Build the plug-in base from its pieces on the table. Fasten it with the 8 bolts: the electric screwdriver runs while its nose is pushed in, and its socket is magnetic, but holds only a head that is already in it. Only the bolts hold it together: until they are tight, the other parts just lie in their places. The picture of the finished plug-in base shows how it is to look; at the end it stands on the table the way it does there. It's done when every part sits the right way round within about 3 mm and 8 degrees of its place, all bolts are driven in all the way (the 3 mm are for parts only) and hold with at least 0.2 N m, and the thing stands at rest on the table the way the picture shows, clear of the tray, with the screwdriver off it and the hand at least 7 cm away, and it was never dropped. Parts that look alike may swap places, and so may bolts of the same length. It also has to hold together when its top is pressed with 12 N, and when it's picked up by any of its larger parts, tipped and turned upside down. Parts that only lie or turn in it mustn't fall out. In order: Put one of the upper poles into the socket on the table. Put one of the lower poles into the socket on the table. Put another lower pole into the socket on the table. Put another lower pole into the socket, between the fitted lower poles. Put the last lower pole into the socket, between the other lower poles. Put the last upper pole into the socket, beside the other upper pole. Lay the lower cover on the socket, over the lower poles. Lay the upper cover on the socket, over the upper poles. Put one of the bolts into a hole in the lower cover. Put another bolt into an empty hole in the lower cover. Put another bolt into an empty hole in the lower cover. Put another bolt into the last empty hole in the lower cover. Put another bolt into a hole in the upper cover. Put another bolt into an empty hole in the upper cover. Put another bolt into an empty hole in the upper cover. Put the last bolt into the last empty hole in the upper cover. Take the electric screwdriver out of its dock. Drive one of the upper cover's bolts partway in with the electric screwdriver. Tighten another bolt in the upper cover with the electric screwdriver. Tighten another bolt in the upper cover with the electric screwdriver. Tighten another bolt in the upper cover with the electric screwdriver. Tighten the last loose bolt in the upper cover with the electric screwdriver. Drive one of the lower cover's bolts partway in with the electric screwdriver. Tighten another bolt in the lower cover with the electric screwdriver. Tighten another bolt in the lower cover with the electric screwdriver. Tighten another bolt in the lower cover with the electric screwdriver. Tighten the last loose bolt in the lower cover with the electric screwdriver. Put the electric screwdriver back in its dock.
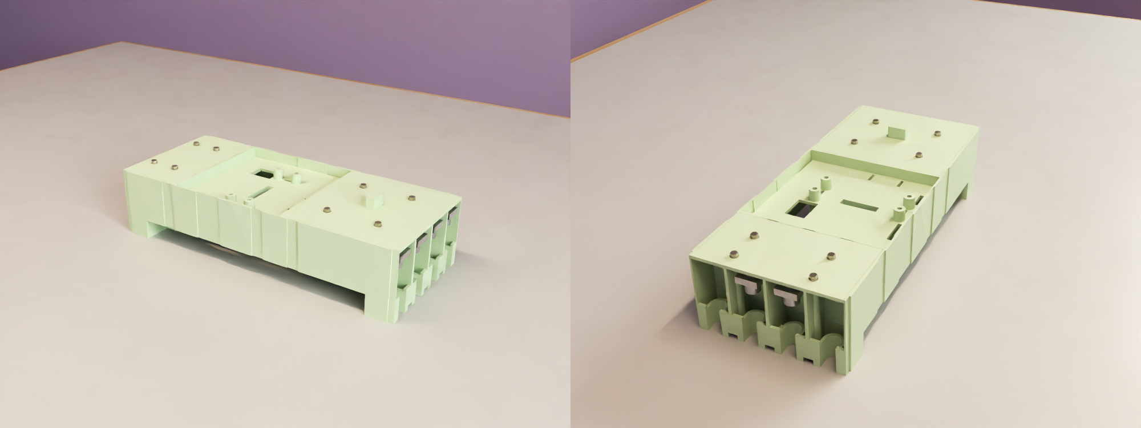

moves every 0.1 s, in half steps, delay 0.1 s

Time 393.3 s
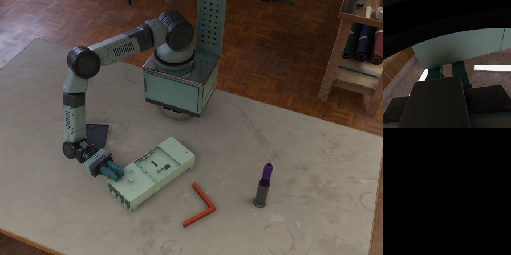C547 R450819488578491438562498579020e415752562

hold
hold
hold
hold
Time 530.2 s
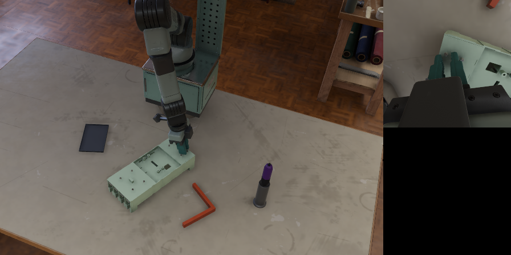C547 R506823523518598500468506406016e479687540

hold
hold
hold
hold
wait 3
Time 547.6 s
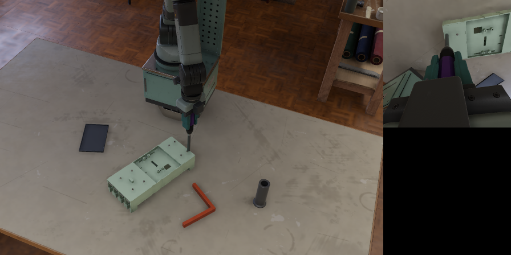C547 R510787522500600501429500430027e497663569

R500504500
hold
R499502502
R497498501
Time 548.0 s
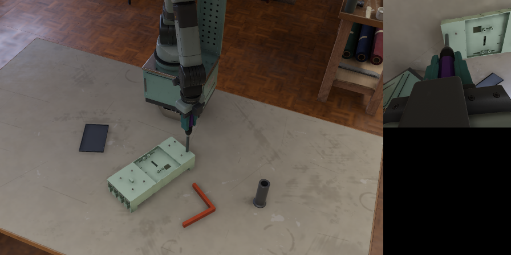C547 R509788522499600501429500430027e497664568

hold
R498498499
R498498499
hold
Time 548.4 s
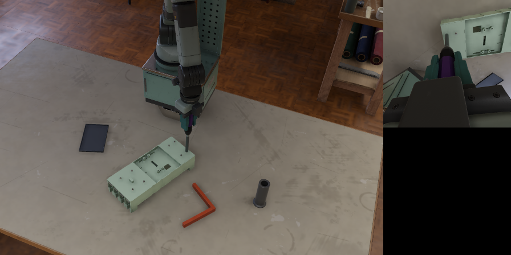C547 R509788522499600501429500430027e497663568

R498498499
R497496498
hold
hold
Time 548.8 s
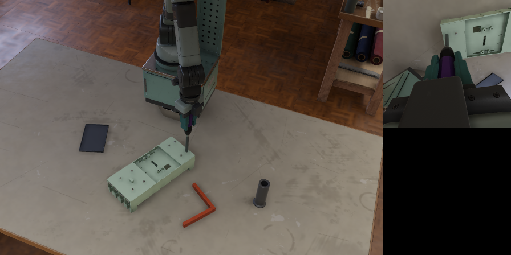C547 R508788522499600501429501430027e496663568

R500498500
R503498499
R504502500
R502506501
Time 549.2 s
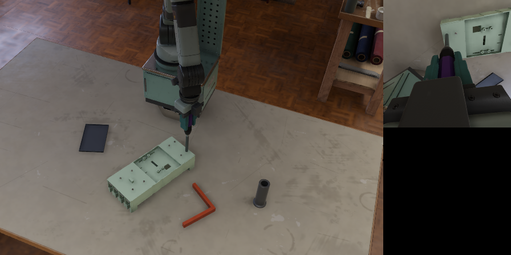C547 R509788522499600501429501430027e496663568

hold
R499504502
hold
R502504501
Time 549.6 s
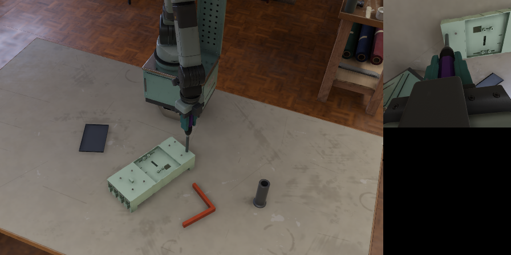C547 R509788522499600501429500430027e497664568

R502504501
hold
hold
hold
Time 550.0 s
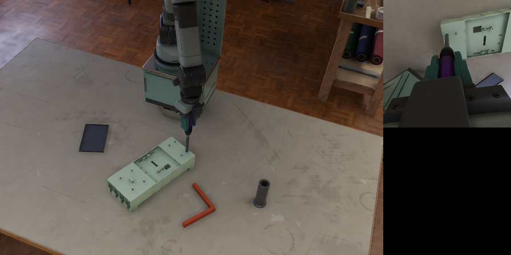C547 R509789522499600501429500430027e497664567

hold
hold
hold
hold
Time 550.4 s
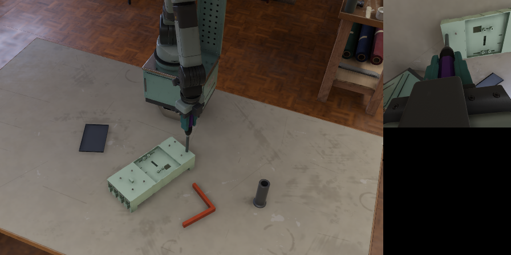C547 R509789522499600501429500430027e497664567

R500506500
R500510500
hold
hold
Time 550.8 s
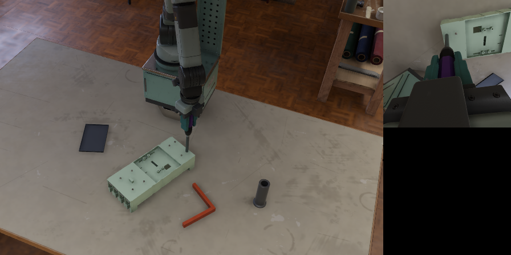C547 R509789522499600501429500430027e497664567

hold
hold
hold
hold
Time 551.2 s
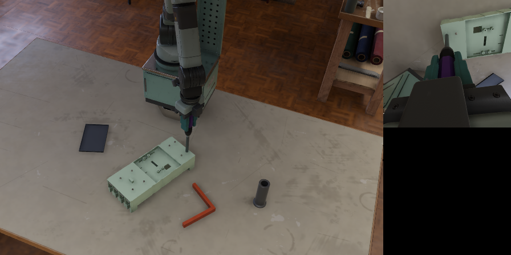C547 R509789522499600501429500430027e497664567

hold
hold
R499504502
hold
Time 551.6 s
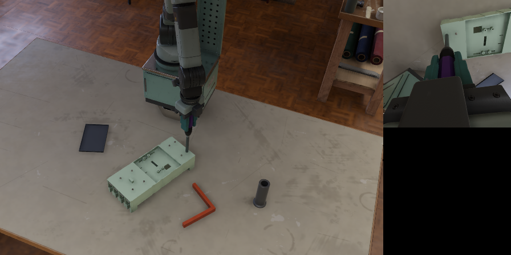C547 R509789522499600501429500430027e497664567

hold
hold
hold
hold
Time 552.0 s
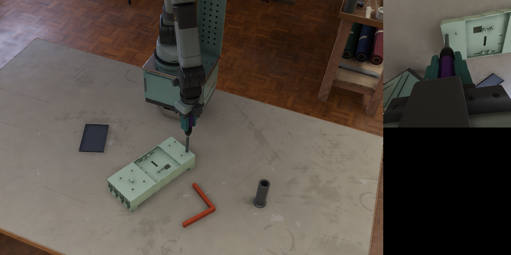C547 R509789522499600501429500430027e497664567

hold
R500502500500498500500
R500498500498492499500
R499494502498490499500
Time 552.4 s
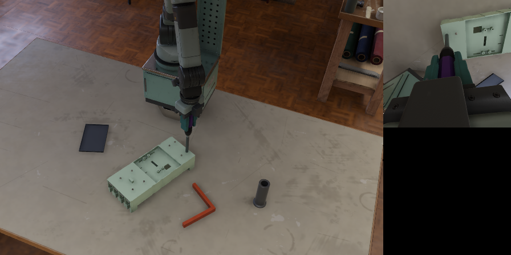C547 R509789522499600501429500429027e497664567

R499490502
R498488499
hold
hold
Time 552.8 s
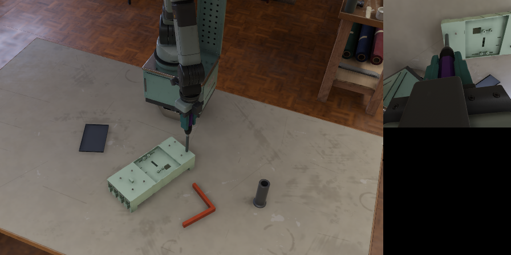C547 R508788522500600500432500426027e496663569

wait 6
R502498501
R501496503
R495490504
R483484509500502500500
R466482515500504500500
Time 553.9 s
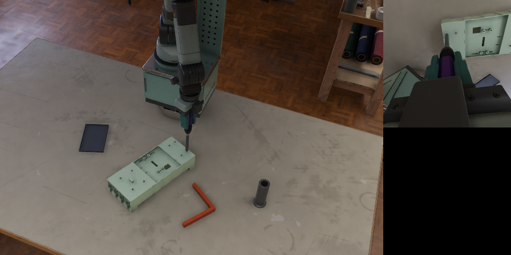C547 R508787523500600500432500426027e496663570

R451490523500506500500
R441498527500506500500
R450506525502506501500
R468510516
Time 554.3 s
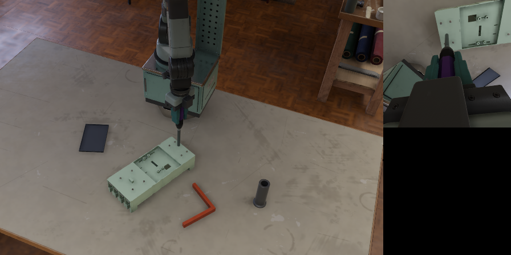C547 R499785527500600500430500429027e492660575

R486510508
R496504500
hold
hold
